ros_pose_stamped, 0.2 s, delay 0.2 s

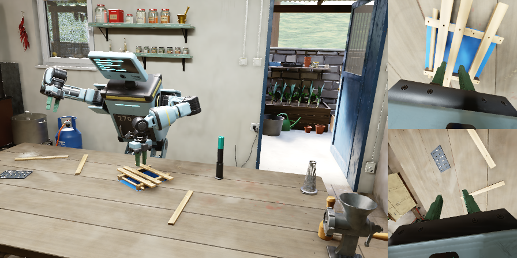R 461 -331 328, 43 0 -90, -90 0 -43, 48. L 545 249 99, 0 1 -100, -87 49 0, 30. Base. Camera 1918 852 691, -94 -22 -26, -24 97 3
right_pose: {position: {x: 0.4614, y: -0.3307, z: 0.3279}, orientation: {x: -0.691, y: 0.689, z: -0.153, w: 0.156}}
right_gripper: {position: 0.0479}
left_pose: {position: {x: 0.5453, y: 0.2486, z: 0.0985}, orientation: {x: -0.507, y: 0.862, z: 0.003, w: 0.002}}
left_gripper: {position: 0.0298}
base: {forward: 0.0000, left: 0.0000, turn_left: 0.000}

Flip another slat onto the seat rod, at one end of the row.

right_pose: {position: {x: 0.4612, y: -0.3307, z: 0.3280}, orientation: {x: -0.691, y: 0.689, z: -0.153, w: 0.155}}
left_pose: {position: {x: 0.5455, y: 0.2486, z: 0.0701}, orientation: {x: -0.507, y: 0.862, z: 0.002, w: 0.002}}
